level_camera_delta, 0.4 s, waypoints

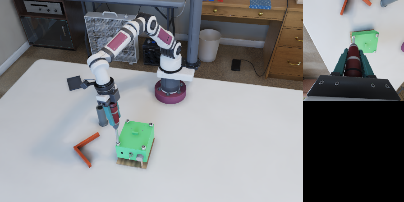R -165 772 743, 11 99 -6, 41 1 91, 34. Camera 1787, -2 68 73, 100 3 0

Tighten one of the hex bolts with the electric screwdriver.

R501501500500500499490
